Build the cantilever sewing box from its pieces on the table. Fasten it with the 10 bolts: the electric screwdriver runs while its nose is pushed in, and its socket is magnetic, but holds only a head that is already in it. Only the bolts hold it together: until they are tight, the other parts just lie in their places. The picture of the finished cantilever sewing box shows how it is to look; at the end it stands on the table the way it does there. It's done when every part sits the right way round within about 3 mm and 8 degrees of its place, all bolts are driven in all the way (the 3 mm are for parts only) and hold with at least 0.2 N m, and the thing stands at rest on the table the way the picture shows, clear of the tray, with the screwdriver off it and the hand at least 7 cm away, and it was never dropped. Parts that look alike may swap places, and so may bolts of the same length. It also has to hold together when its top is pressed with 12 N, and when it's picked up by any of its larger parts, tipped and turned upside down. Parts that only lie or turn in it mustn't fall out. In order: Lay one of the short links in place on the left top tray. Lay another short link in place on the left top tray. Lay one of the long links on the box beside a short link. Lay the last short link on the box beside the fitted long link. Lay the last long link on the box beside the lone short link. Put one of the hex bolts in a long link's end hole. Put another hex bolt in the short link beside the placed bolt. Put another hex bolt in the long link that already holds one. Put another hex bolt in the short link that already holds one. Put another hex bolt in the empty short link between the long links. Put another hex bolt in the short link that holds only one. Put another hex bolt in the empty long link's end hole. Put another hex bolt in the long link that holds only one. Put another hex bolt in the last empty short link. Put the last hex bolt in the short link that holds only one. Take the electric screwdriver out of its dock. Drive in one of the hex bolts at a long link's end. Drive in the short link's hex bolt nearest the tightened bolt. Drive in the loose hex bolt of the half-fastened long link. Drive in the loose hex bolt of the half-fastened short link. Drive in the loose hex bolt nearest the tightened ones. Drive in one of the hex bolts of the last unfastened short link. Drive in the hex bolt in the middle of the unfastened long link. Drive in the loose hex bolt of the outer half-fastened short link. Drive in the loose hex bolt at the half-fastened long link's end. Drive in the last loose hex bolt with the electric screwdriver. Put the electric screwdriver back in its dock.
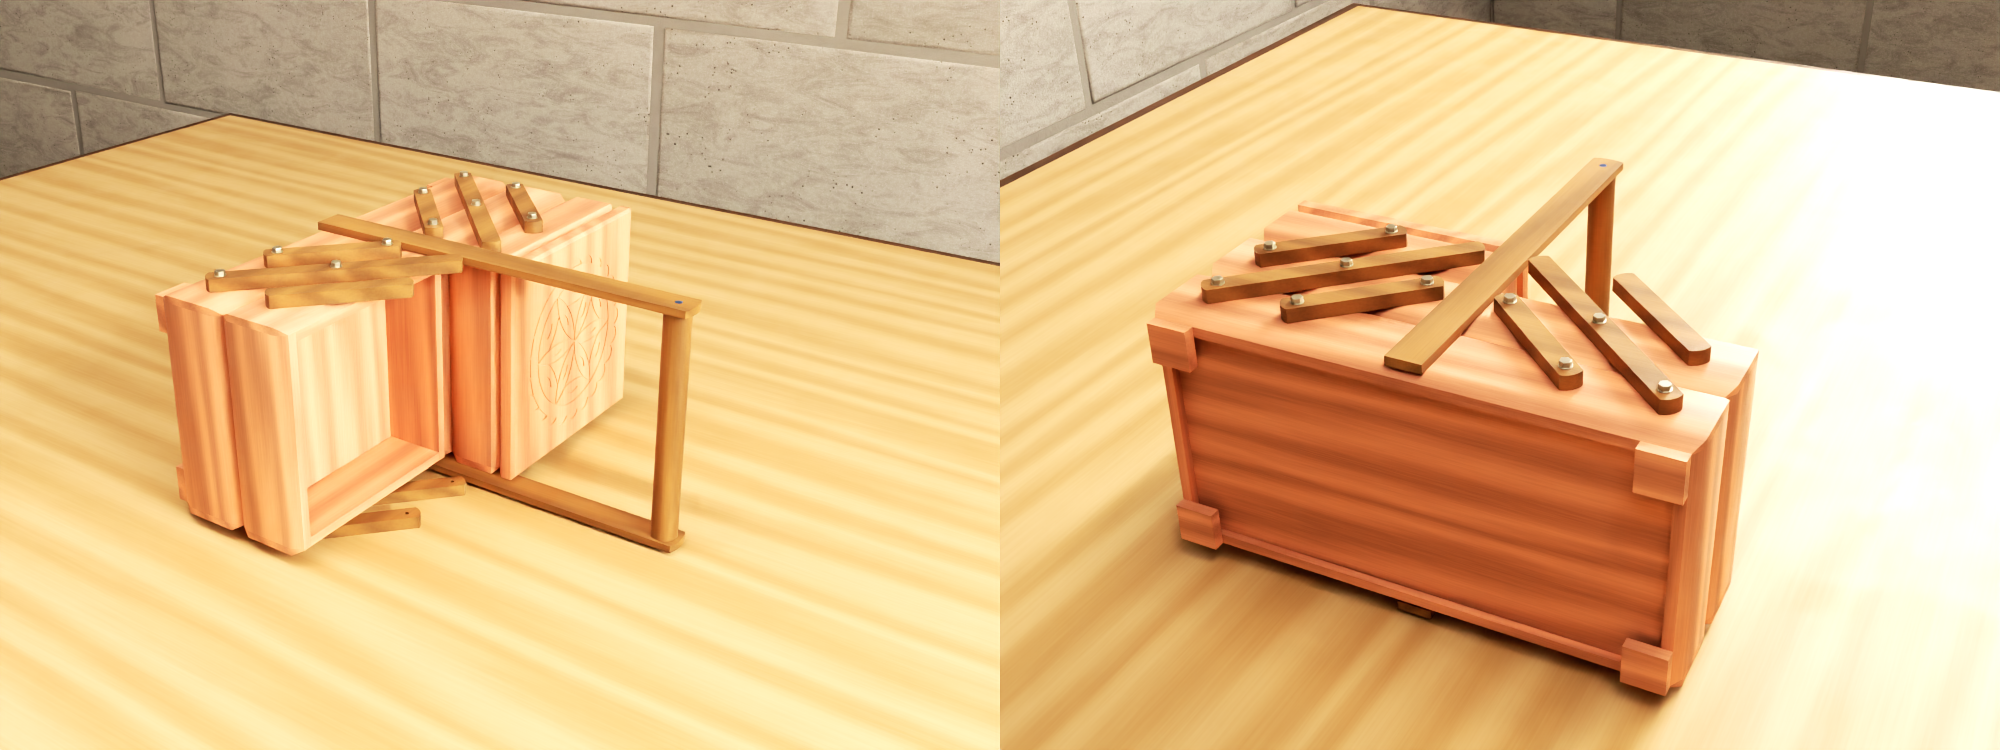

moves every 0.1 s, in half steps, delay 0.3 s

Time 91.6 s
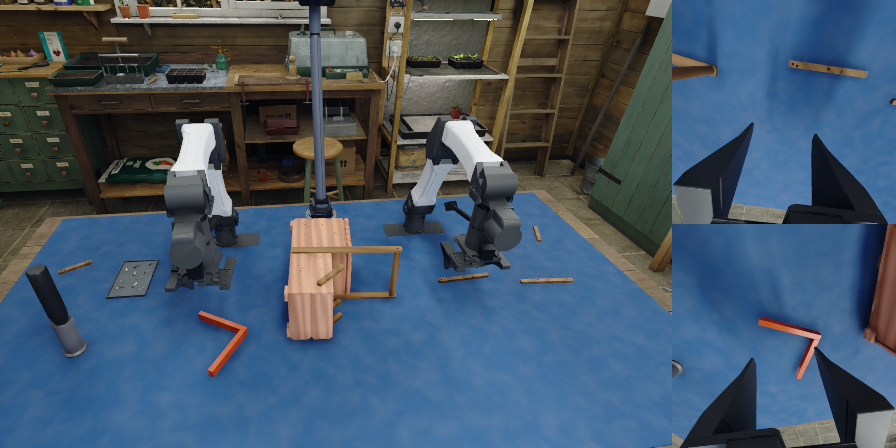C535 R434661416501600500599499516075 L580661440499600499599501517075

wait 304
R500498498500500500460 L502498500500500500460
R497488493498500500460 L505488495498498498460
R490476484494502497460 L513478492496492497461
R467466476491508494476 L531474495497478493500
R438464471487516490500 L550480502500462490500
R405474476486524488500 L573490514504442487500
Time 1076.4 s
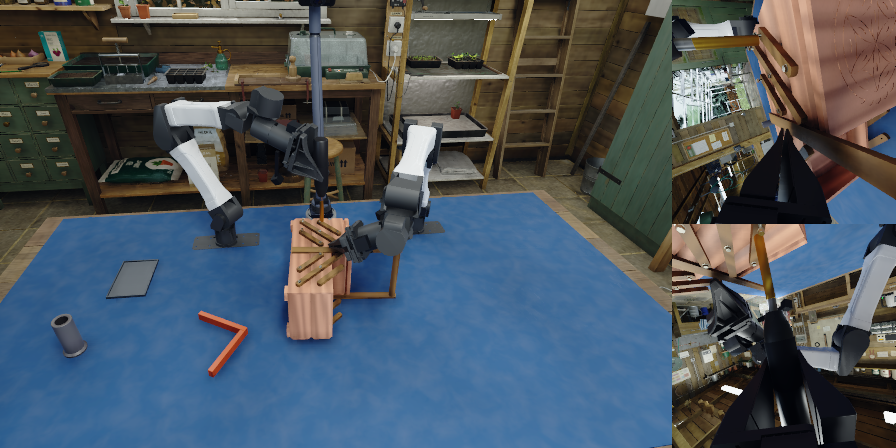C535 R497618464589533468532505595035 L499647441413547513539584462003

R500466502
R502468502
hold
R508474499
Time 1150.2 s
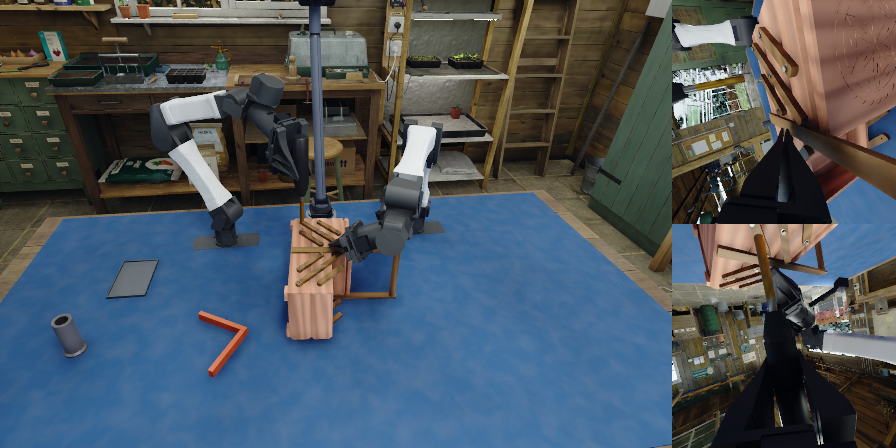C535 R484613453563536431572506569035 L499647441413547513539584462003

R514472490
R514468490
hold
hold
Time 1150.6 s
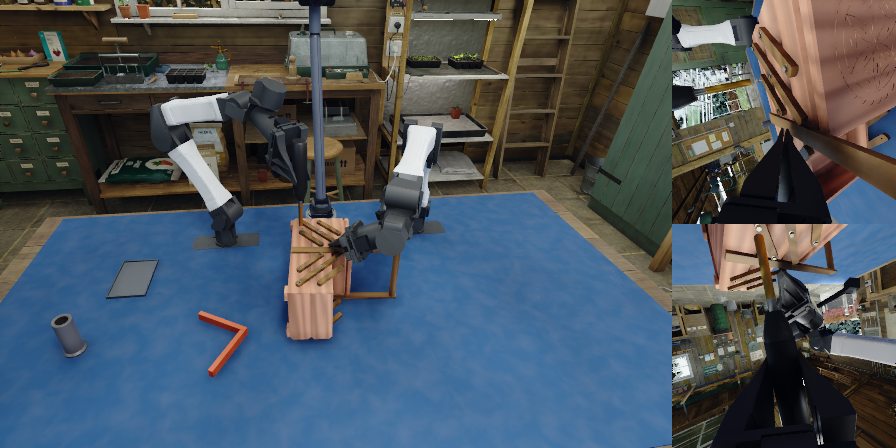C535 R483615452560536428575507566035 L499647441413547513539584462003

hold
hold
hold
hold
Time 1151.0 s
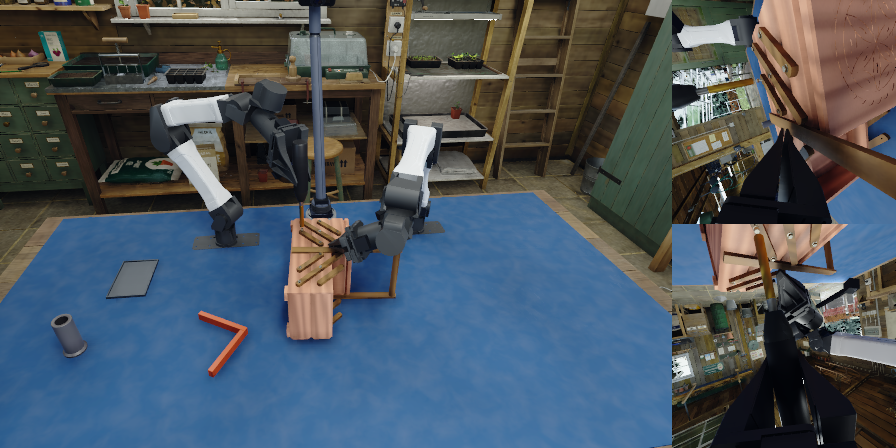C535 R484615452560535428575506566035 L499647441413547513539584462003

hold
hold
hold
hold
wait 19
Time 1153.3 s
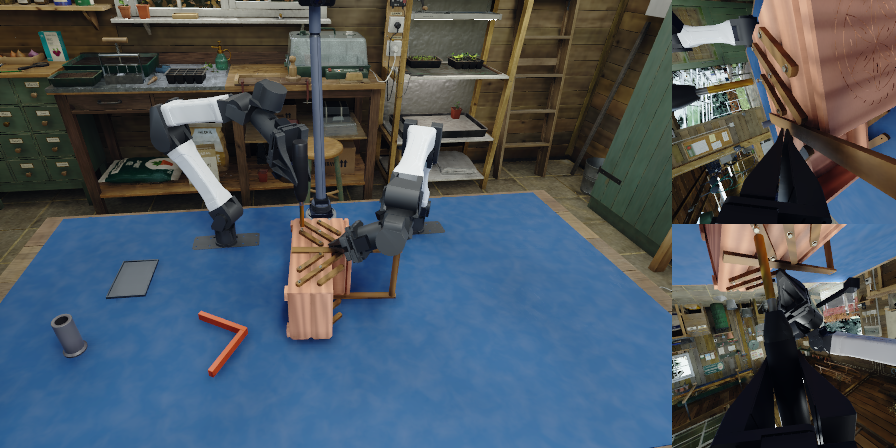C535 R484615452560535428575506565035 L499647441413547513539584462003

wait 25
R510468487
R510472487
R510474487
R510474489
R512472490
R512472490
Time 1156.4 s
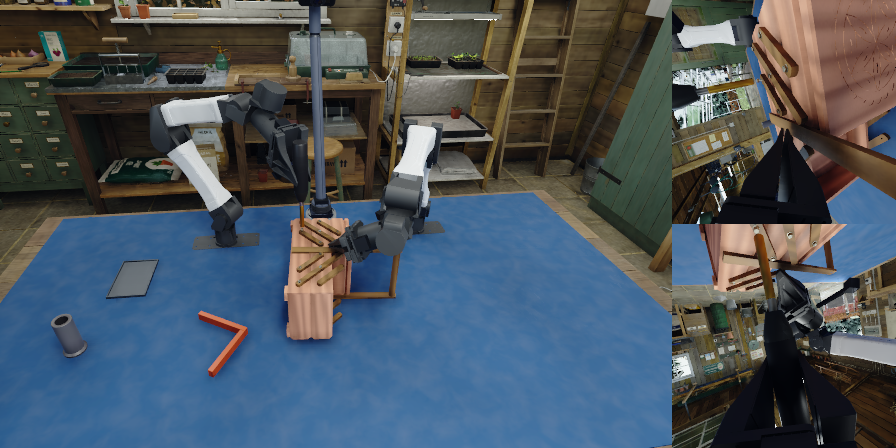C535 R484616452559535428576506565035 L499647441413547513539584462003

R512474492494502485500
R512476492494502487500
R511480494496502489500
R509482495
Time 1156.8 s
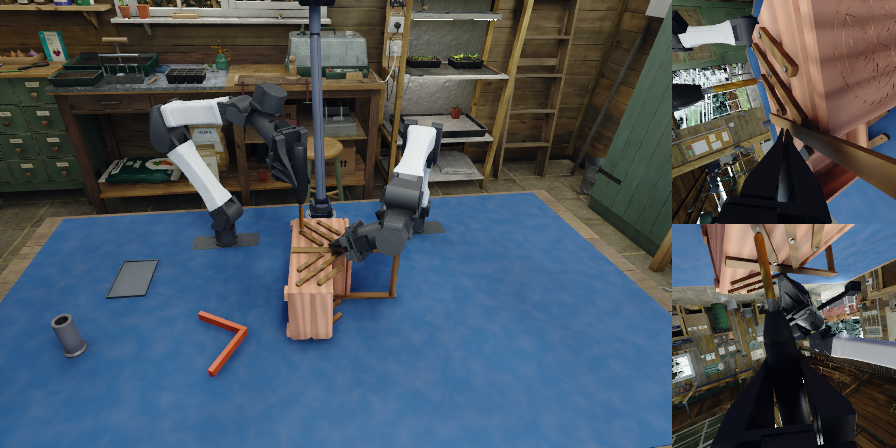C535 R483617451559535427576506565035 L499647441413547513539584462003

R509484495497502491500
R507484495
hold
hold
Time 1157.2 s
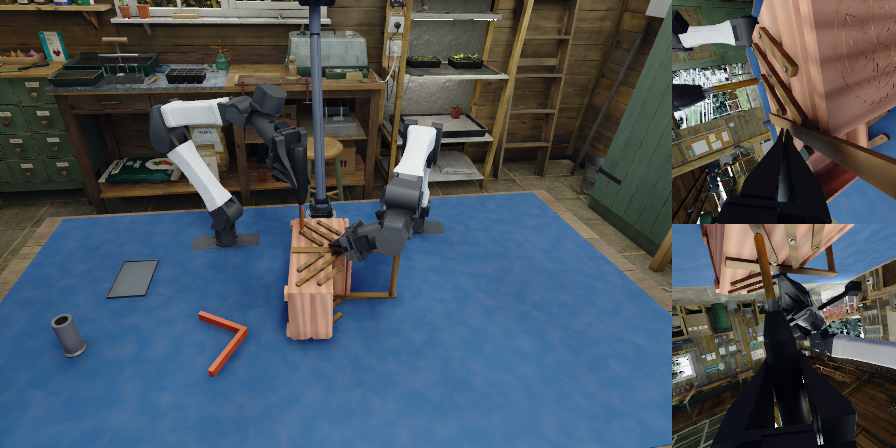C535 R483618451559535427576506565035 L499647441413547513539584462003

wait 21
R505494497499502496500
R498514500502500502500
R491536505506500511500
R484558512511498518500
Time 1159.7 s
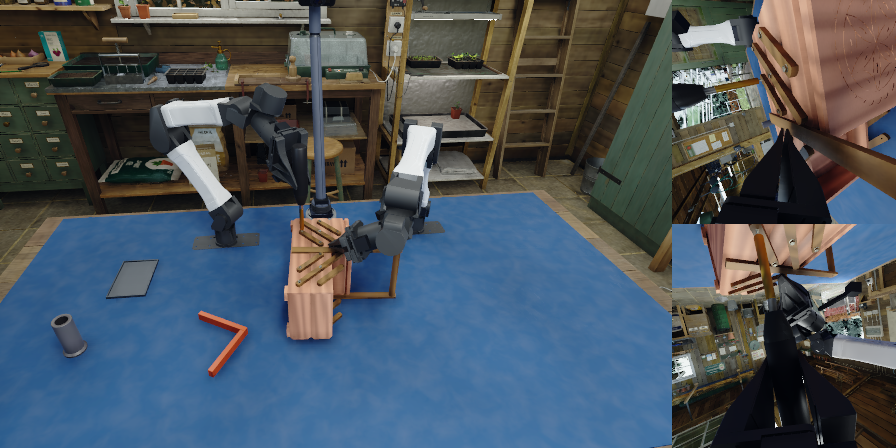C535 R484618451559535427576506565035 L499647441413547513539584462003

R481564515514498523500
R479560517
R479556517
hold
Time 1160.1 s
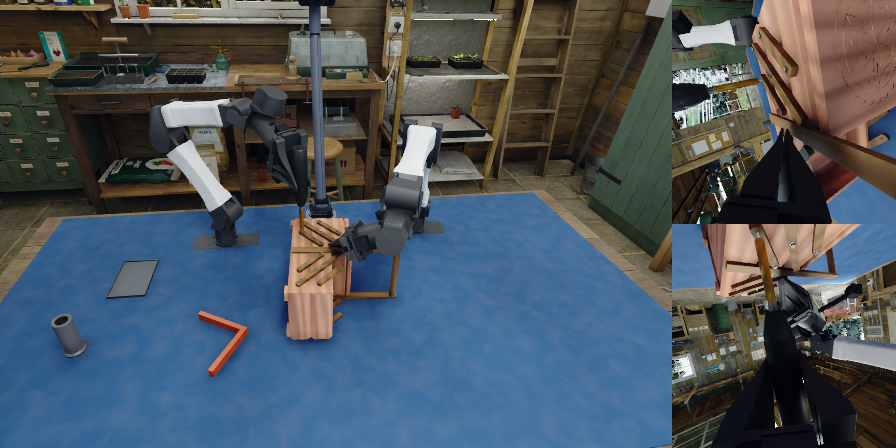C535 R484619451559536427576507565035 L499647441413547513539584462003

hold
hold
hold
hold
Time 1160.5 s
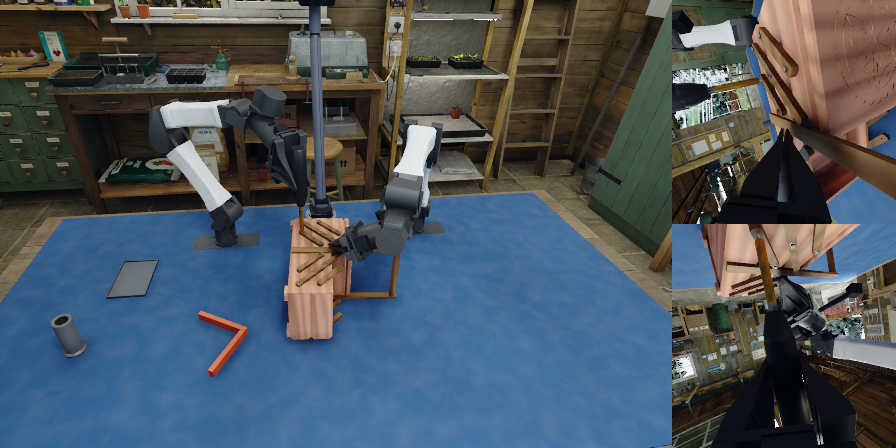C535 R484620451559536427576507565035 L499647441413547513539584462003

hold
hold
hold
hold
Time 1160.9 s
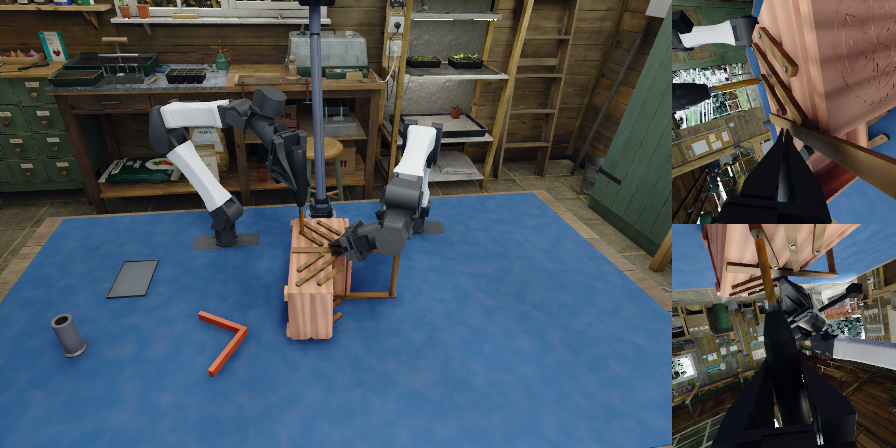C535 R484620451559536427576507565035 L499647441413547513539584462003

hold
hold
hold
hold
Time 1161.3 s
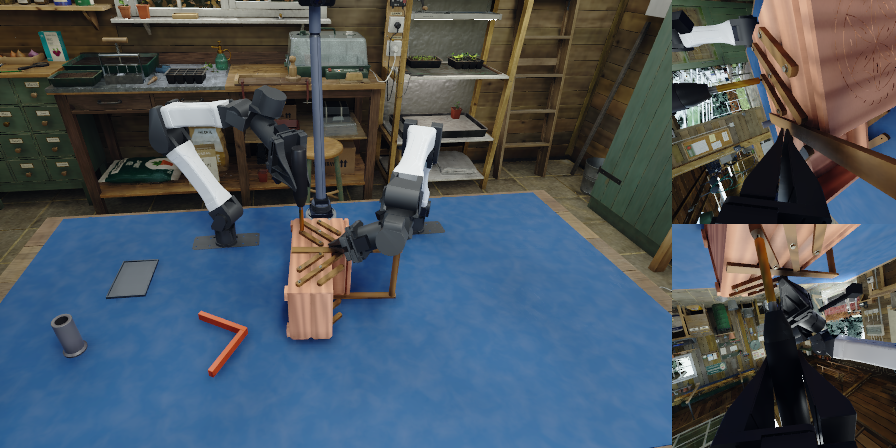C535 R484620451559536427576507565035 L499647441413547513539584462003

hold
hold
hold
hold
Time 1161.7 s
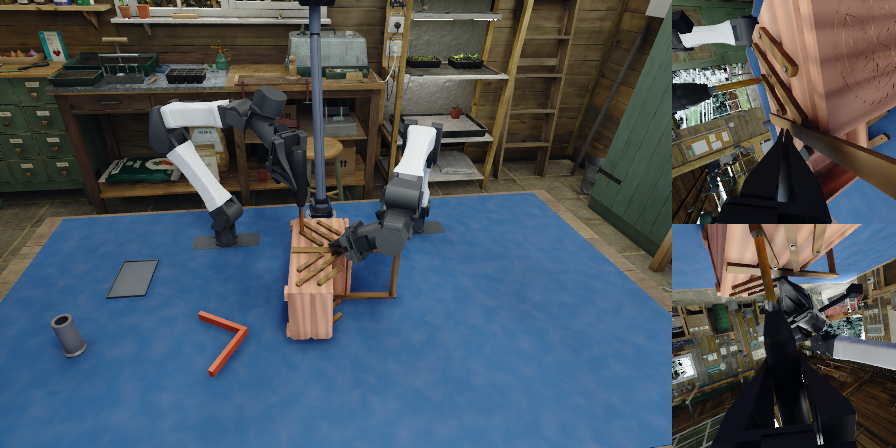C535 R484620451559536427576507565035 L499647441413547513539584462003

hold
hold
hold
hold
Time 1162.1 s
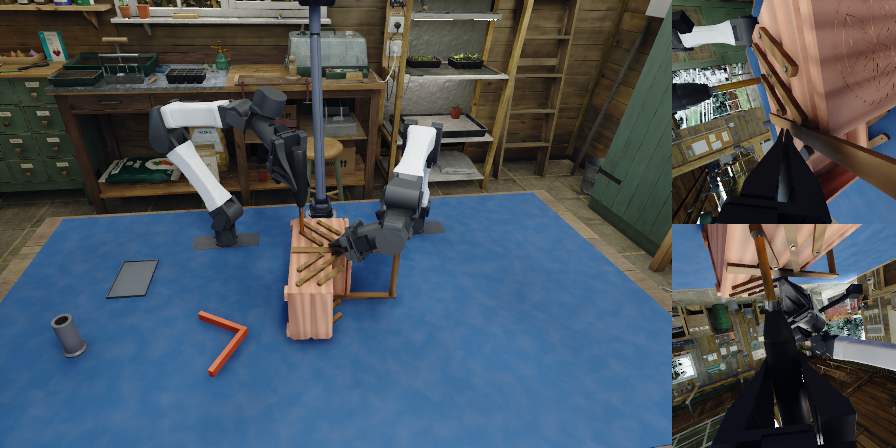C535 R484620451559536427576507565035 L499647441413547513539584462003

hold
hold
hold
hold
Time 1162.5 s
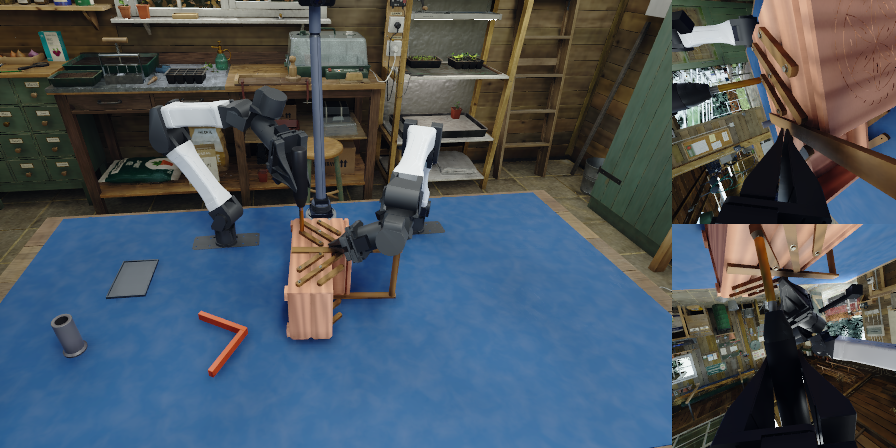C535 R484620451559536427576507565035 L499647441413547513539584462003

hold
hold
hold
hold
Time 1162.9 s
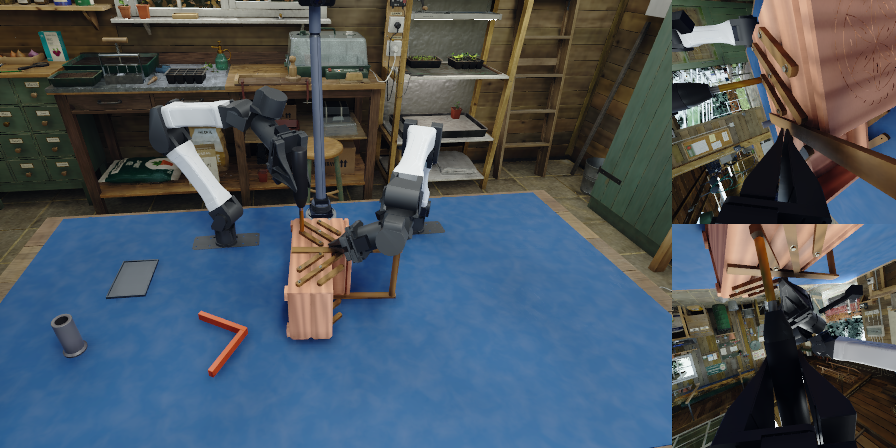C535 R484620451559536427576507565035 L499647441413547513539584462003

hold
hold
hold
hold
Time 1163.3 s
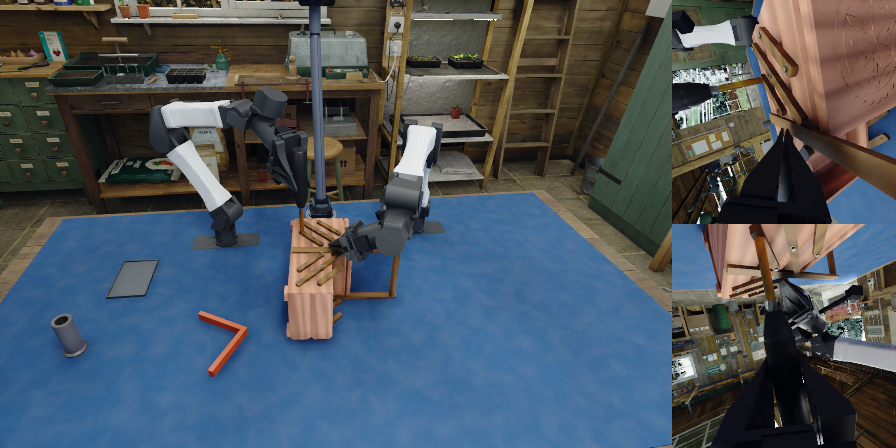C535 R484620451559536427576507565035 L499647441413547513539584462003

hold
hold
hold
hold
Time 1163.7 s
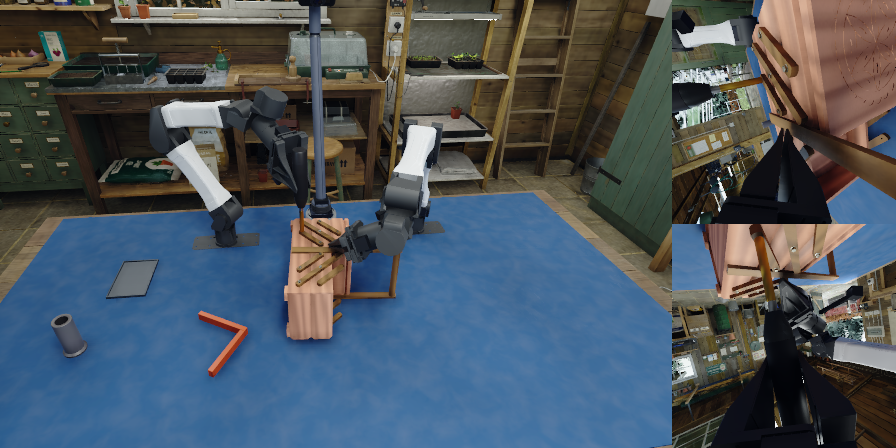C535 R484620451559536427576507565035 L499647441413547513539584462003

hold
hold
hold
hold
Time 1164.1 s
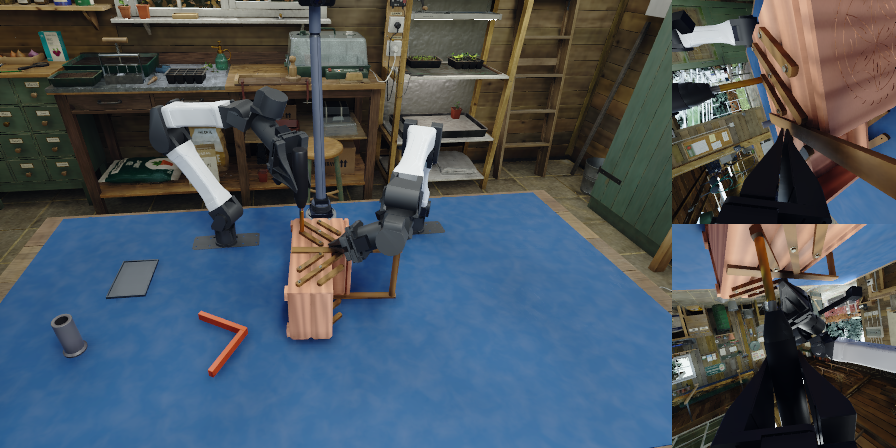C535 R484620451559536428576507565035 L499647441413547513539584462003

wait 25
R486530512510500512500
R495504505504500503500
R502478500499502492500
R509456493492502485500
R513448492491502482500
R514442490489502480500
R514438490
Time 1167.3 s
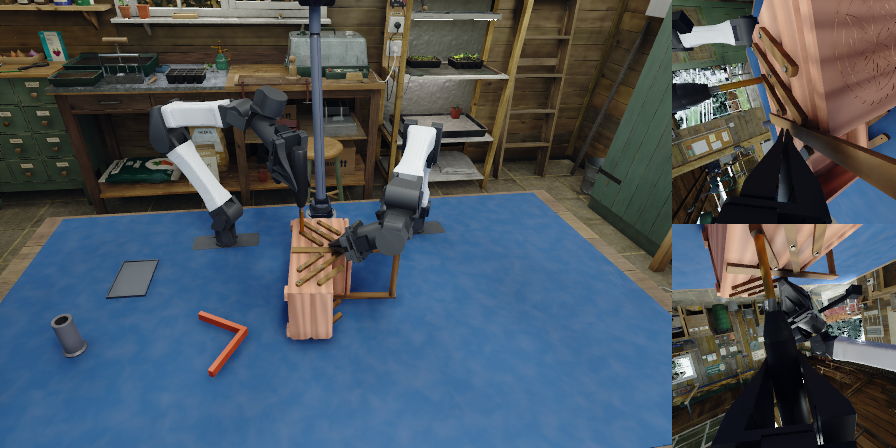C535 R484619452559536428576506565035 L499647441413547513539584462003

R512442490491504482500
R510448491
R508456491494504489500
R501458480
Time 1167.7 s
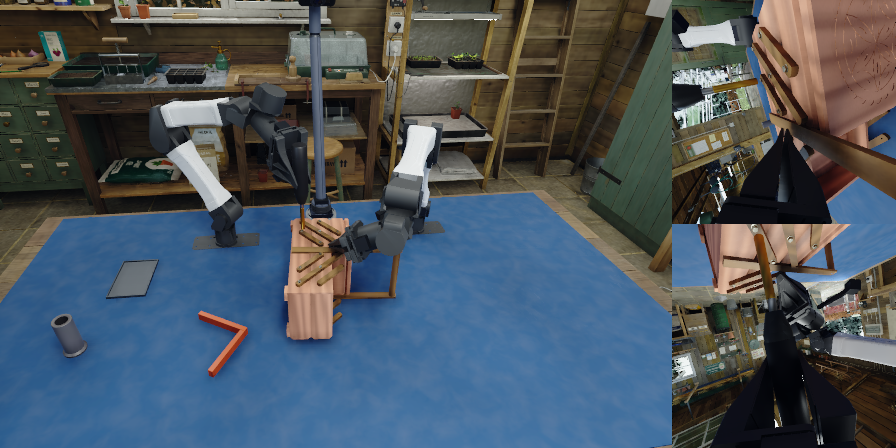C535 R484616452560534427576505565035 L499647441413547513539584462003

R498458465495508493500 L516544487
R490456438493514491500 L514534488493498481500
R485456408492522488500 L510522489494498487500
R473462384490528488500 L505510493495500491500
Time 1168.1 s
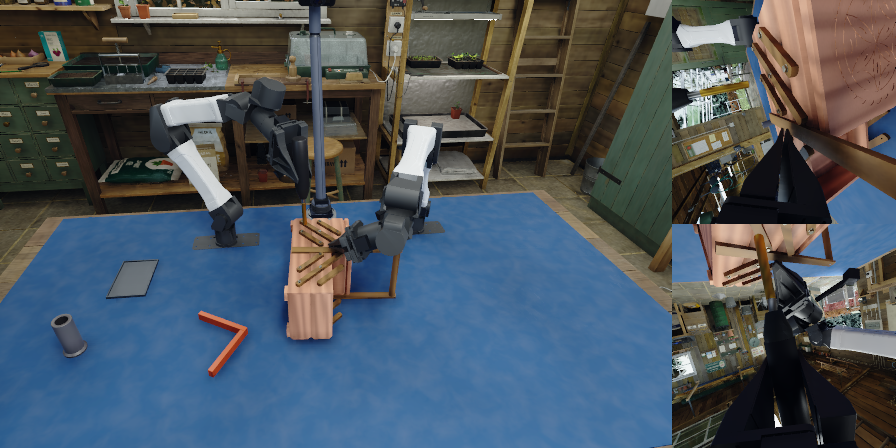C535 R484613450559532426577504564035 L499647441413547513539584462003

R463464366488532488500 L503498496494500497500
R454464361486532488500 L500492498496500499500
R444462361484530487500 L500486498496500501500
R431464365484530487500 L500480498
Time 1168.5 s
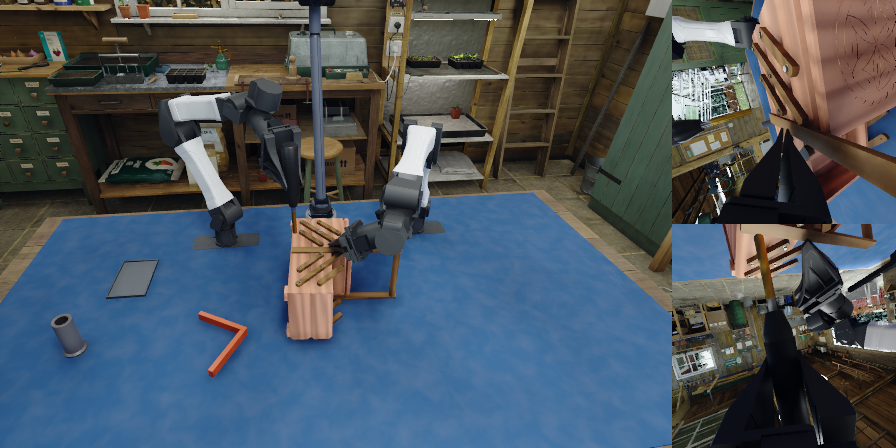C535 R479613438548535419585505553035 L499647441413547513540584462004

R420464369484530489500 L502474498496500499536
R413464376481528491500 L517474497496500497500
R408464383481528491500 L539476496497498493500
R403466391481526493500 L568482503498490486500
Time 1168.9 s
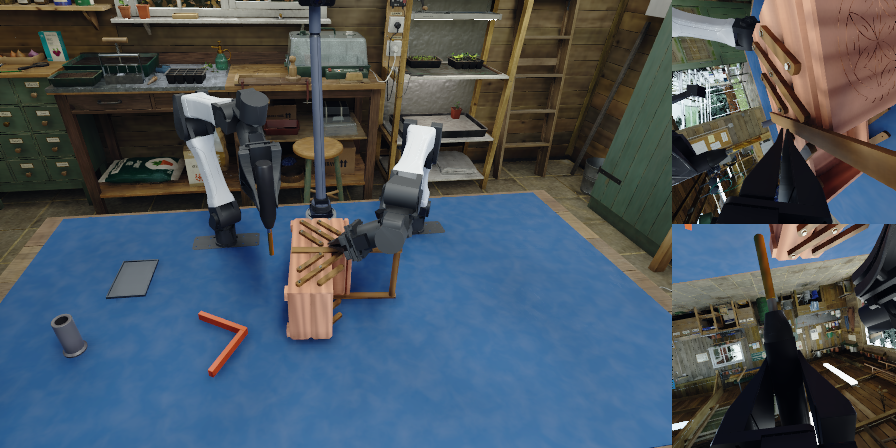C535 R467614418530535412594506535035 L498645440412547513539583461004

R397466398479526492500 L597488512500480474500
R390466403479526494500 L619486530500470465500
R383466410478524496500 L631488542499462457500
R376464417478524496500 L642492546494454452500
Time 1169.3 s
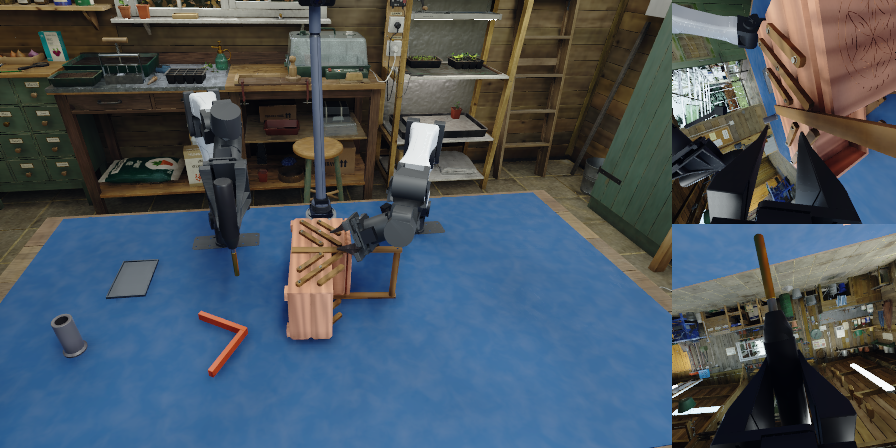C535 R450616403514536408598506517035 L504641439413548509541582460040

R369462424478524498500 L647494545490448448500
R365460433478524500500 L650494539486444447500
R362462439478524500500 L651492533483440446500
R361464449477522502500 L655494530479438444500
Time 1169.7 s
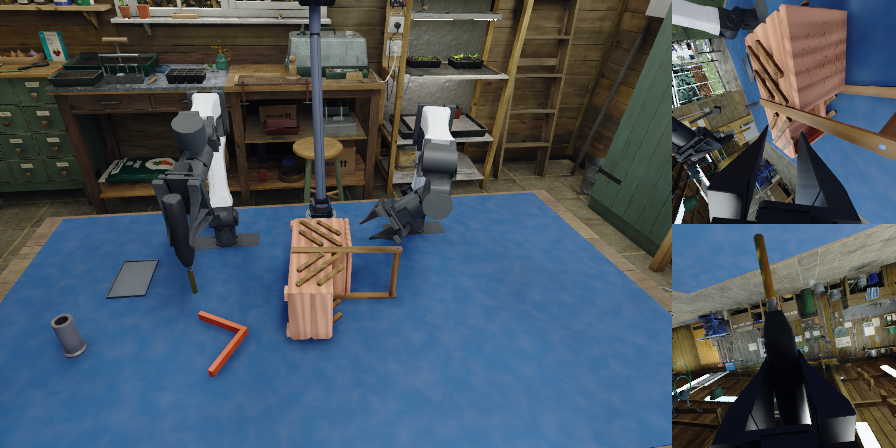C535 R433618393500536407600507503035 L520638444420560495558574466040

R359468456479522503500 L658496528477436441500
R358466466479522505500 L663502521478436440500
R357466472479522507500 L666506513478438438500
R353466480479522507500 L665512507482442436500
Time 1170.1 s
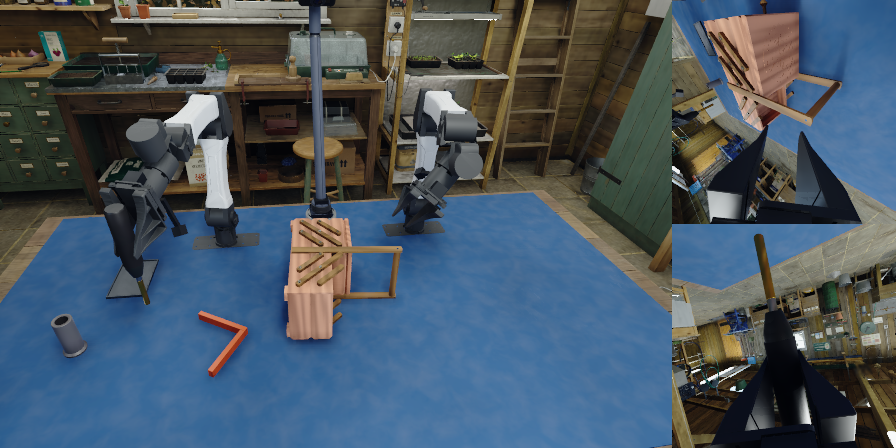C535 R408620386484536408599507485035 L543634451444575466583553481040

R352468486478520509500 L659514504486446439500
R358472491480518509500 L645514504489452443500
R367478492480516509500 L627510503492460448500
R390482494482512509500 L603506501495468457500
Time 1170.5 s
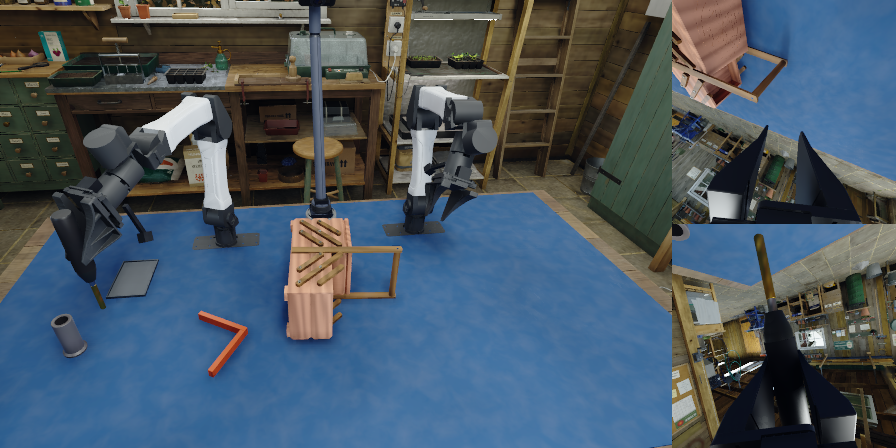C535 R385623386470537412595507471035 L565635454478582447596528504040

R412484493482510509500 L581502499496476465500
R441482490 L559500498496484475500
R464482486
R480480485
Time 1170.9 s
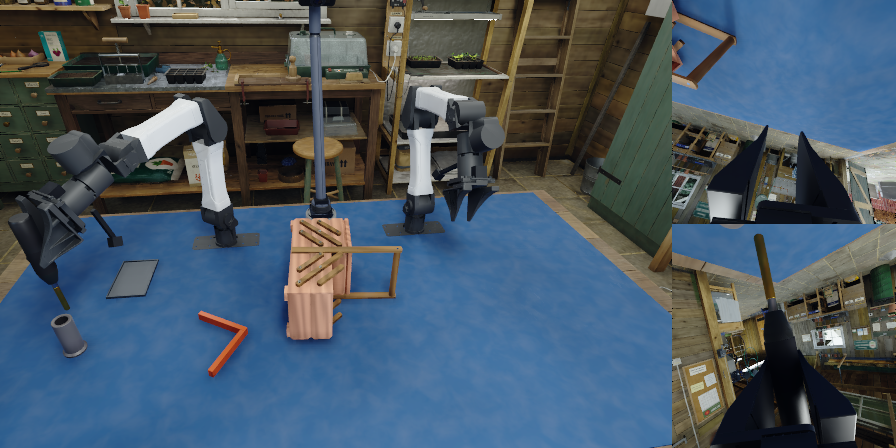C535 R367626388461537416592507461035 L581637456505582443597509521040

R487476484
R487472482480496511500
R487468482
R487464482 L505498497499500496500
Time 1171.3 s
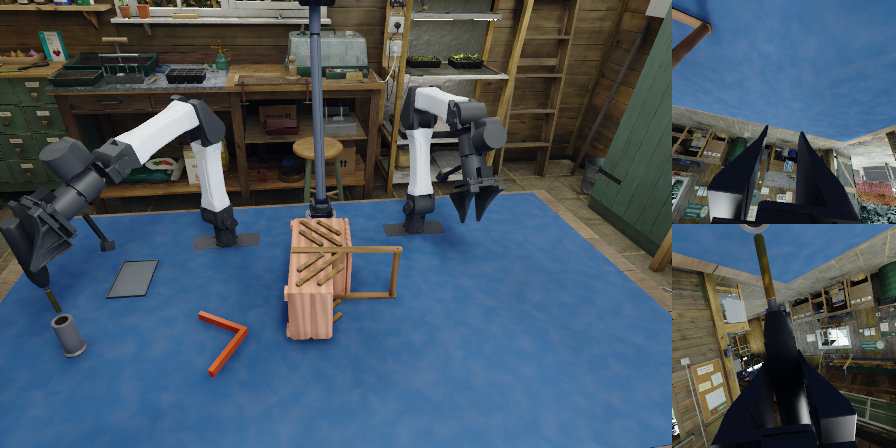C535 R360631390458537417590507457035 L587638456516581444596501528040

hold
R491456482482498511500
R493456483
hold
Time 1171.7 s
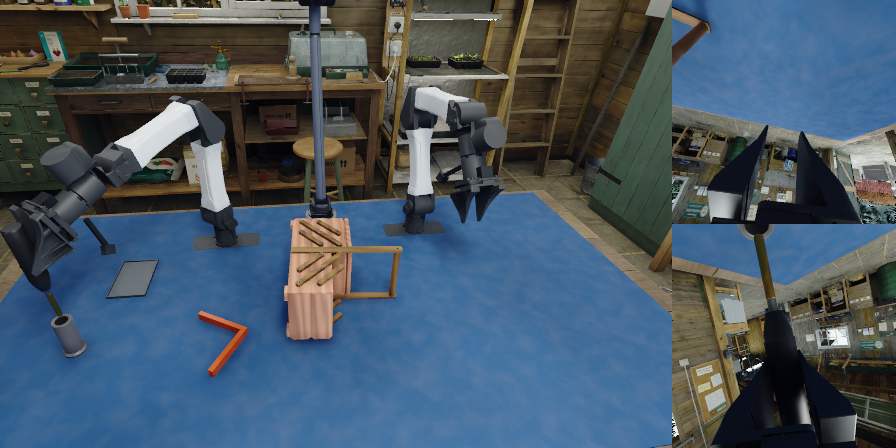C535 R359633390458537417590507458035 L587638456516581444596500528040

hold
R493458483
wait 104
R492460485
R490468484
R490480484
R490496484
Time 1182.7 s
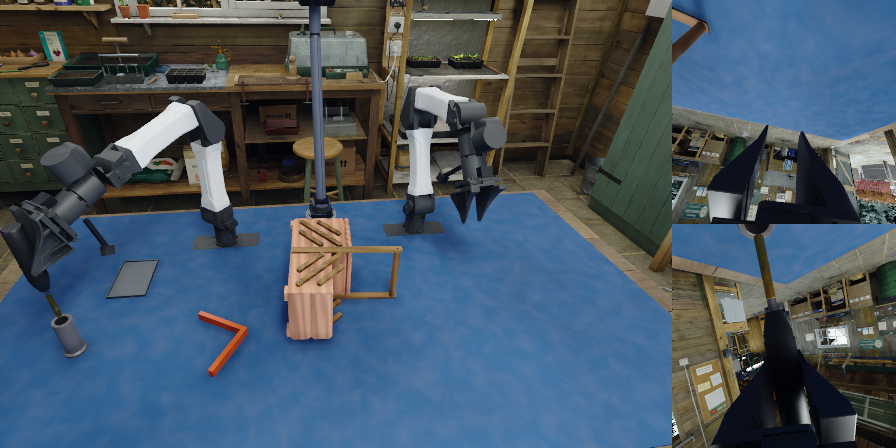C535 R359633390458536417590507458035 L587638456517581444596500528040

R491506482
R491516482
R489522480
R489524478
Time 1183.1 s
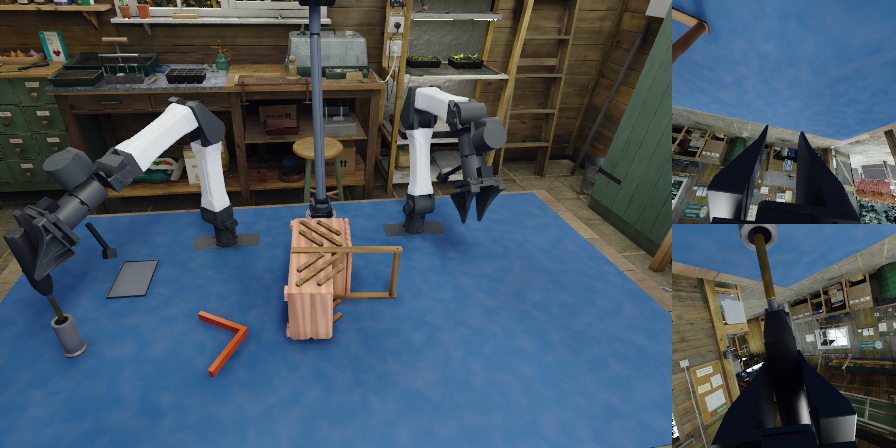C535 R359637390458537417590507458035 L587638456517581444596500528040

R488522476
R488518474
R488510474
R488496474
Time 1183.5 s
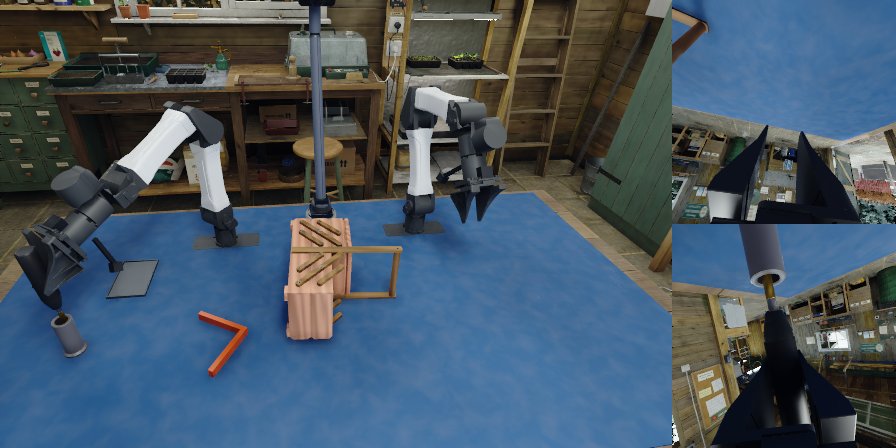C535 R360648391459538417590507458035 L587638456517581444596500528040

R488482474
R489476478
R491474480
R492482487487500508500
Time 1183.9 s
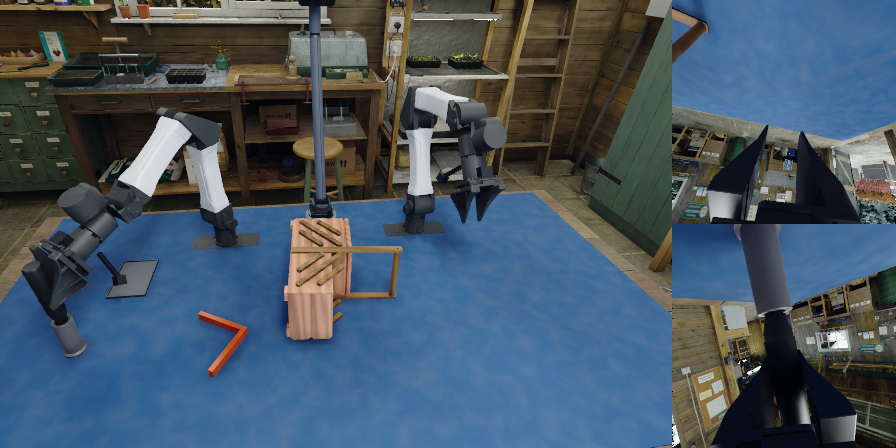C535 R359656390459537417591507458035 L587638456517581444596500528040

R494490489491500507500
R493488491
hold
R493486491493500505500
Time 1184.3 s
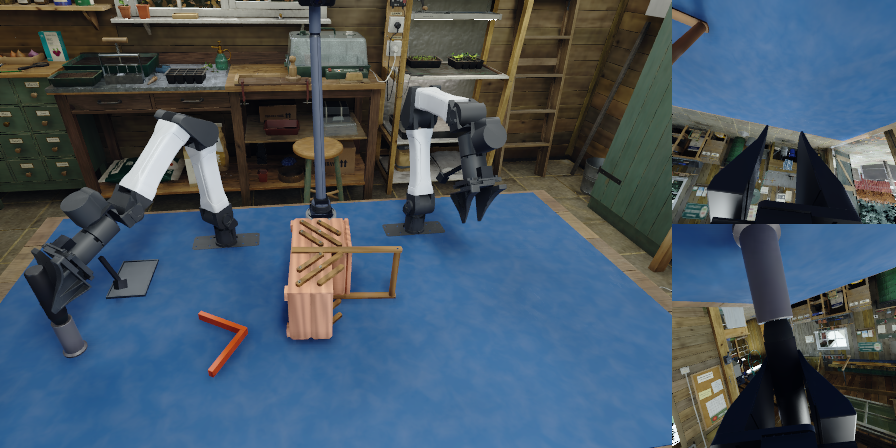C535 R360658390459536416591507458035 L587638456517581444596500528040

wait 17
R493488491
R495494493497500504500
R496500497500500502515
R498502498
hold
hold
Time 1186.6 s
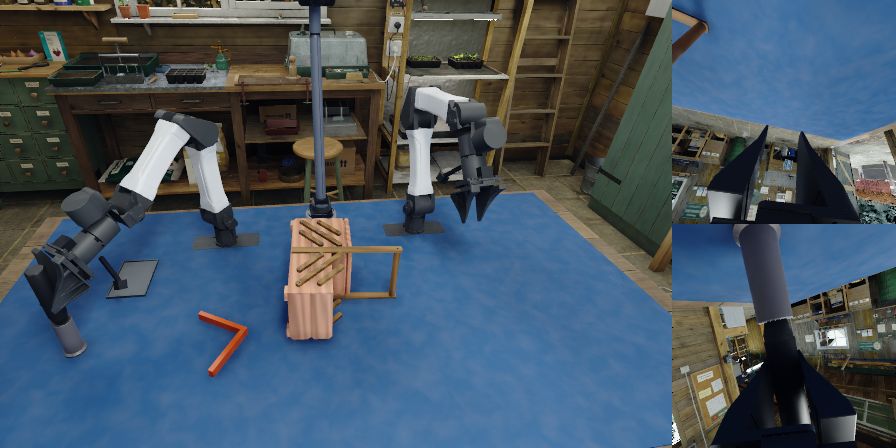C535 R360658390459535416591507458035 L587638456517581444596499528040

R498500500500500502510
hold
hold
R500500502
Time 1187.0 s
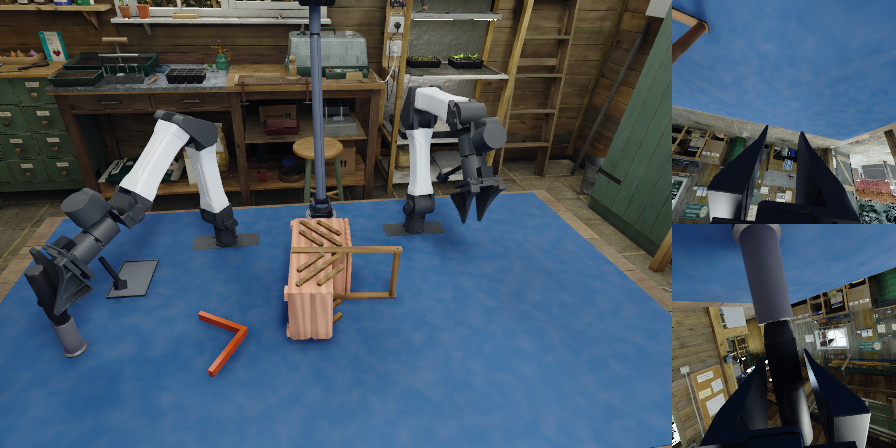C535 R360658390459536416591507458050 L587638456517581444596499528040

R501498508
R507496519
R515490531
R523486544
R529484556
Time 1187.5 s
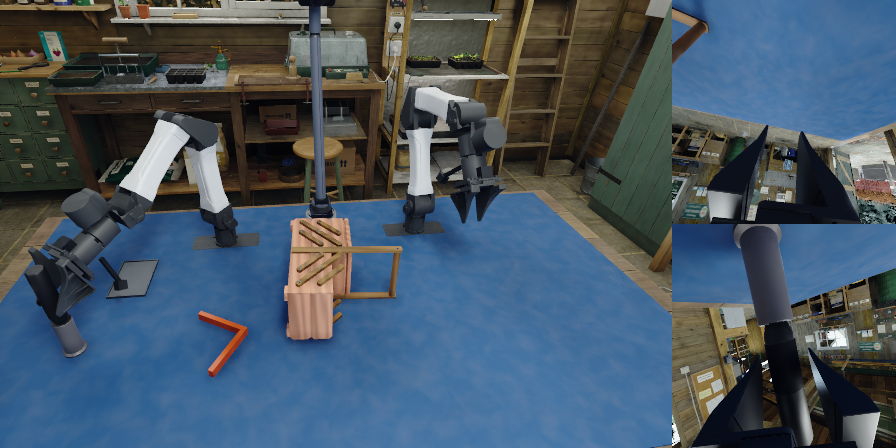C535 R360659390459536416591507458060 L587638456517581444596499528040

R524488549
hold
hold
hold
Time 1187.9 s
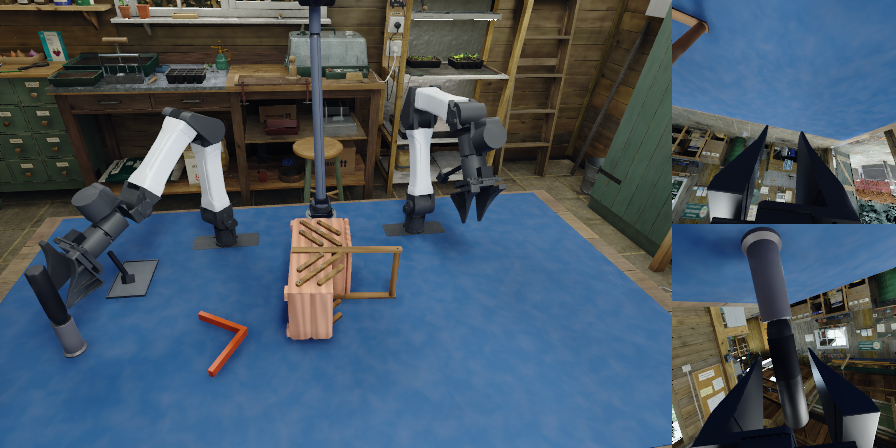C535 R363657396458535416590507458060 L587638456517581444596499528040

hold
R503504505
hold
hold
